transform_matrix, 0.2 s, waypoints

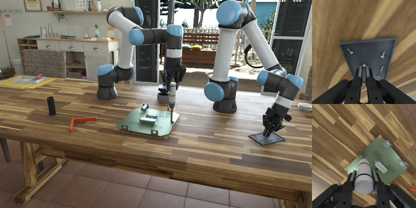R 399 134 992, 3 0 -100, 68 -73 2, 35. L 383 623 790, 18 -29 -94, 85 52 0, 6. Camera 1522 347 1338, -90 -24 -37, -26 96 1
right matrix: 0.731 0.682 0.026 0.399 0.682 -0.731 0.000 0.134 0.018 0.018 -1.000 0.992; gripper: 0.035
left matrix: -0.487 0.854 0.180 0.383 0.803 0.520 -0.292 0.623 -0.343 0.002 -0.939 0.790; gripper: 0.006

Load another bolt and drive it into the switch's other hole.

right matrix: 0.731 0.682 0.018 0.398 0.682 -0.731 0.005 0.134 0.016 0.009 -1.000 0.987; gripper: 0.023
left matrix: -0.488 0.854 0.180 0.383 0.803 0.520 -0.291 0.623 -0.342 0.002 -0.940 0.788; gripper: 0.008
